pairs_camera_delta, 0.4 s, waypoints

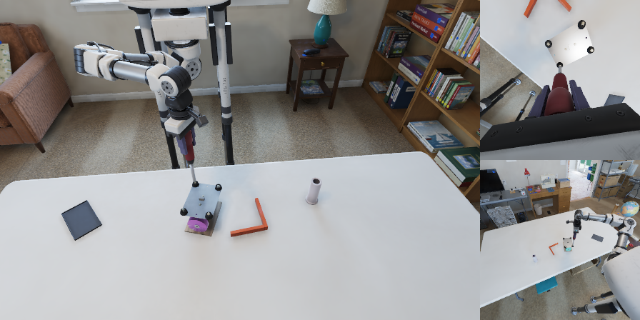R -164 -44 879, 2 72 69, -43 63 -64, 37. Base. Camera 851, -1 -73 -69

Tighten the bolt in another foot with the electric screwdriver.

position x=+0 y=+1 z=+2 grip=-10 | base forward=+0 left=+0 turn_left=+0.0
